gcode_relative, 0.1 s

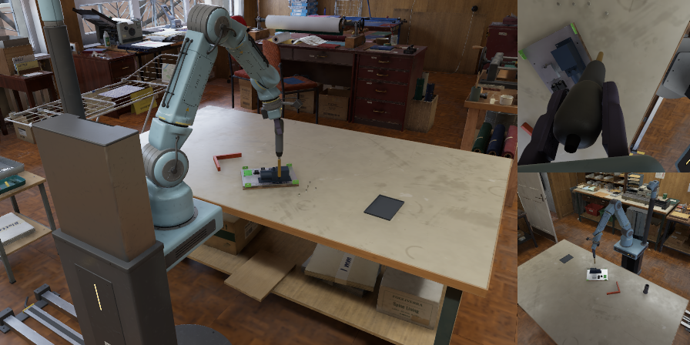R 517 -123 1022, 10 -23 -97, -90 -44 1, 34. Base. Camera -697 -812 1543, 75 49 -44, 53 -85 -2

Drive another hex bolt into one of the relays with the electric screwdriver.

G91 G1 X8.3 Y17.1 Z3.5 A0.0 B0.0 C0.0 S19.6
